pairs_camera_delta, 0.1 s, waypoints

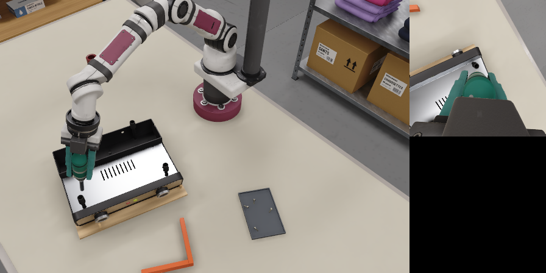R -298 86 919, -24 75 61, -97 -19 -15, 34. Camera 970, 1 -65 -76

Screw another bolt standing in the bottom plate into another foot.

position x=-4 y=+7 z=+6 rotation rx=+0.0 ry=+0.4 rz=+1.6 grip=-34
